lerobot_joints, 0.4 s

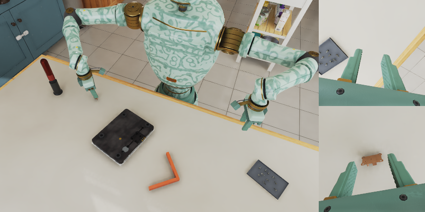R joints 88 74 -89 117 -120 95 -119, 412 -335 812, -11 12 -99, 73 68 0, 54. L joints 146 85 -125 123 -121 115 -73, 398 399 943, 0 0 -100, -95 -32 0, 34. Torso joints 227. Base. Camera 1014 247 1671, -59 -21 -78, -39 92 4
{"right_j1.pos": 87.5, "right_j2.pos": 74.2, "right_j3.pos": -88.9, "right_j4.pos": 117.0, "right_j5.pos": -119.6, "right_j6.pos": 95.2, "right_j7.pos": -119.5, "right_grip.pos": 49, "left_j1.pos": 145.5, "left_j2.pos": 84.6, "left_j3.pos": -125.4, "left_j4.pos": 122.5, "left_j5.pos": -121.1, "left_j6.pos": 115.2, "left_j7.pos": -72.8, "left_grip.pos": 31, "t1.pos": 227.1, "forward.pos": 0.0, "left.pos": 0.0, "turn_left.pos": 0.0}

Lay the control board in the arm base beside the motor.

{"right_j1.pos": 83.5, "right_j2.pos": 73.4, "right_j3.pos": -89.9, "right_j4.pos": 116.1, "right_j5.pos": -120.7, "right_j6.pos": 90.1, "right_j7.pos": -116.9, "right_grip.pos": 49, "left_j1.pos": 145.5, "left_j2.pos": 84.6, "left_j3.pos": -125.4, "left_j4.pos": 122.6, "left_j5.pos": -121.1, "left_j6.pos": 115.3, "left_j7.pos": -72.8, "left_grip.pos": 31, "t1.pos": 227.1, "forward.pos": 0.0, "left.pos": 0.0, "turn_left.pos": 0.0}
